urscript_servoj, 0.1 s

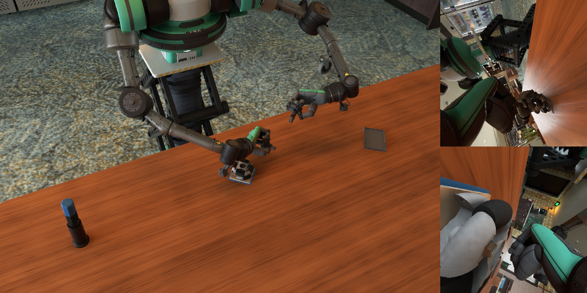R joints 50 13 -69 63 -61 63 9, 439 147 814, 29 87 -41, -96 29 -6, 0, tips 21 44 80, 17 48 124, 6 43 74, -10 40 66, -22 38 60. L joints 42 63 -52 83 -42 89 -2, 422 221 904, 33 -85 -40, 94 33 7, 0, tips 21 -44 81, 17 -47 124, 7 -44 74, -10 -40 66, -23 -39 60. Torso joints 280. Base. Camera 1259 -472 1810, -64 32 -70, 44 90 2
servoj([0.8746, 0.2240, -1.1956, 1.0971, -1.0594, 1.0990, 0.1507]) # right
rq_move(255) # right
set_thumb([0.021, 0.044, 0.080]) # right
set_index([0.017, 0.048, 0.124]) # right
set_middle([0.006, 0.043, 0.074]) # right
set_ring([-0.010, 0.040, 0.066]) # right
set_little([-0.022, 0.038, 0.060]) # right
servoj([0.7368, 1.0948, -0.9079, 1.4507, -0.7370, 1.5497, -0.0344]) # left
rq_move(255) # left
set_thumb([0.021, -0.044, 0.081]) # left
set_index([0.017, -0.047, 0.124]) # left
set_middle([0.007, -0.044, 0.074]) # left
set_ring([-0.010, -0.040, 0.066]) # left
set_little([-0.023, -0.039, 0.060]) # left
set_torso([0.280])
set_base([0.000, 0.000, 0.0000])

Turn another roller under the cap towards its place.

servoj([0.8838, 0.2776, -1.1897, 1.1758, -1.0562, 1.0998, 0.1926]) # right
set_ring([-0.010, 0.040, 0.067]) # right
servoj([0.7380, 1.0944, -0.9086, 1.4513, -0.7378, 1.5501, -0.0308]) # left
set_thumb([0.020, -0.044, 0.081]) # left
set_index([0.017, -0.048, 0.125]) # left
set_ring([-0.010, -0.040, 0.065]) # left
